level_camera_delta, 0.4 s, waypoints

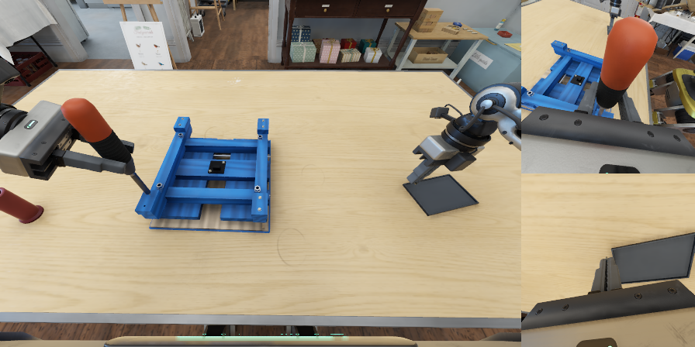R 386 403 301, -12 99 -3, 97 13 21, 2. L -233 248 230, 88 47 7, 8 0 -100, 36. Base. Head 0 52. Camera 454, 0 79 62, 100 0 0

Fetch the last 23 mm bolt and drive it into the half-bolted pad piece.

R437472522483538531498 L500505500500500500490
